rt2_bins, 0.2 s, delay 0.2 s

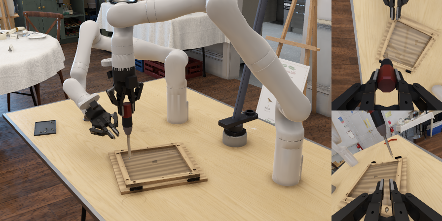R 478 -165 114, -8 95 -31, 92 -5 -38, 12. L 505 3 277, 0 1 -100, -100 -4 0, 32. Camera 1166 1222 821, -52 -77 -37, -83 56 -2

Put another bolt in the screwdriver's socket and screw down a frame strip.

0 135 104 126 107 160 109 220 133 134 115 128 128 128 188
